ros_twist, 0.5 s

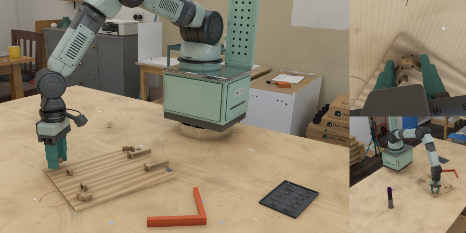R 538 -163 38, 0 0 -100, -90 -44 0, 40. Camera 1094 614 485, -78 -53 -33, -57 82 2

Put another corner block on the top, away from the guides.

twist: {linear: {x: 0.000, y: -0.001, z: -0.020}, angular: {x: 0.00, y: 0.00, z: 0.00}}
gripper: {position: 0.034}
